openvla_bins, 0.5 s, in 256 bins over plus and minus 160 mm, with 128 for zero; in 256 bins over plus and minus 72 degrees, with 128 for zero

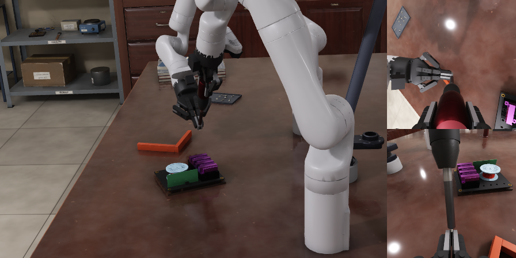R 13 -23 1948, 27 80 -54, -96 21 -18, 2. L 33 -124 1793, -7 63 77, 41 72 -55, 38. Camera 1524, -7 -93 -36

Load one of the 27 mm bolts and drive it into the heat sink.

126 128 128 127 124 131 0 127 128 128 125 152 156 83
